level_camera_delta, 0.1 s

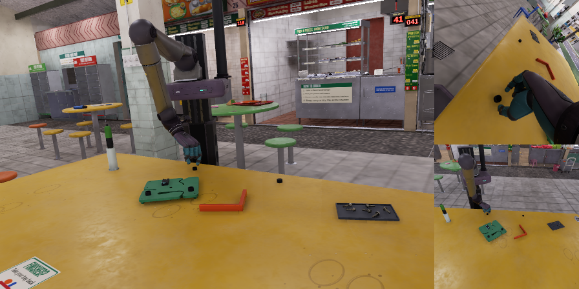R -135 383 1400, 0 100 0, 79 0 -61, 21, tips 15 22 124, 15 72 125, 6 44 74, -9 40 66, -21 39 59. Base. Camera 421, -2 22 98, 100 8 0

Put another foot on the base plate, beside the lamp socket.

R503506502500500500499t499500500i500500500m500500500r500500500l500500500
